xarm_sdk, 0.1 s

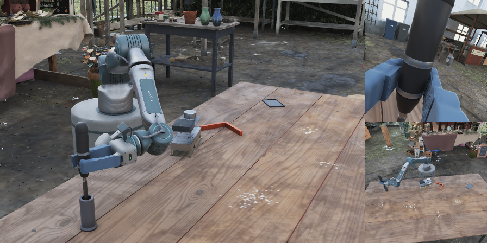R 445 -693 196, -43 -90 -3, -90 43 0, 30. Base. Camera 1213 -1493 703, -46 82 -34, 87 50 1
arm.set_servo_cartesian([444.6, -693.3, 195.6, 173.9, -88.5, -109.6])
arm.set_gripper_position(284)
base.move(0.0, 0.0, 0.0)

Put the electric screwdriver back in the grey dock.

arm.set_servo_cartesian([444.9, -694.0, 166.7, 176.6, -88.5, -112.2])
arm.set_gripper_position(2)
